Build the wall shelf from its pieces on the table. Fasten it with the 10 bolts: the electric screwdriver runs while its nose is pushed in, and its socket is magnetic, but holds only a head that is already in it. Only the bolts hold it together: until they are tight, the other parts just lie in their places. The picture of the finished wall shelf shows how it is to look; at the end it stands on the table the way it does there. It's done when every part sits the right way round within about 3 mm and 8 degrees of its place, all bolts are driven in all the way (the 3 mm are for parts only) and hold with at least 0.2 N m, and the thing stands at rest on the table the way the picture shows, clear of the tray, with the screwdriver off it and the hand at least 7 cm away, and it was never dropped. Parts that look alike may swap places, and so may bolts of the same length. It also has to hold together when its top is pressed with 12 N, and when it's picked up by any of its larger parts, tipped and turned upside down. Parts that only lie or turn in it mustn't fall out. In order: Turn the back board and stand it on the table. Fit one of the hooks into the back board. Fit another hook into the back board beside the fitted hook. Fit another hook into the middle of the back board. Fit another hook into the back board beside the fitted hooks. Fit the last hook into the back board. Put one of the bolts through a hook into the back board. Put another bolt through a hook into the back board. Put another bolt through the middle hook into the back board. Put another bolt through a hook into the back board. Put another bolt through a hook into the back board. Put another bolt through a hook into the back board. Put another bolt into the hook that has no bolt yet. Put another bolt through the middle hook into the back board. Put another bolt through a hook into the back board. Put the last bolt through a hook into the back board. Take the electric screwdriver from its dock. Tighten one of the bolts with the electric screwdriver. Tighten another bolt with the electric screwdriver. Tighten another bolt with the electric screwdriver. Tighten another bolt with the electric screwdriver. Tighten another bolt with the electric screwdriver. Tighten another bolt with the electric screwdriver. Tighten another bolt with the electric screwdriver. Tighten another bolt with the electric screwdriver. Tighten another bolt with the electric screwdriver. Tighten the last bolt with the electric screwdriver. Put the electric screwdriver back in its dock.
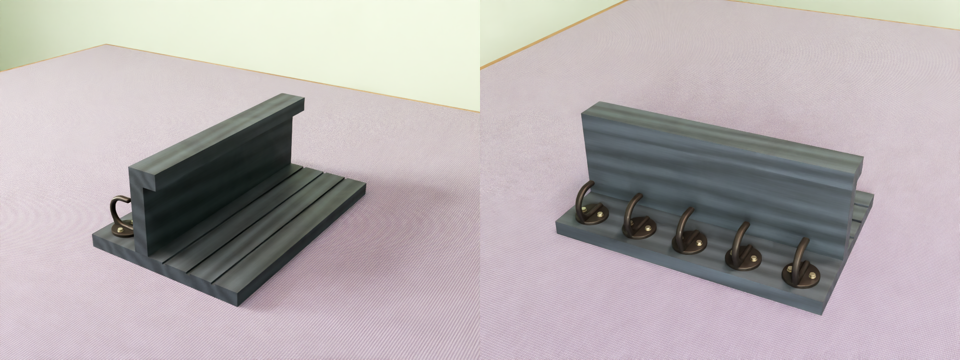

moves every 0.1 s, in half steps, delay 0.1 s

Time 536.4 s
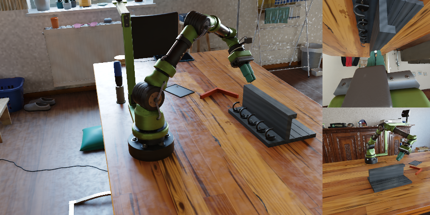C527 R588637573529573438581517557006e529571550

R488510410539520557500e531482404
R491520408545522549500
R494526411549524536500
R495532412553528525500
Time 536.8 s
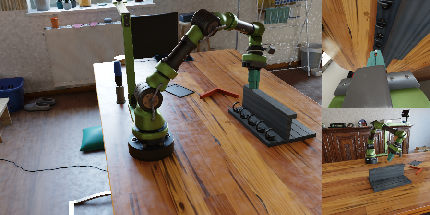C527 R585640554489592462579532553006e534566531

R498534412553532514500
R501540415554534502500
R505546420553538492500
R513552428547544484500
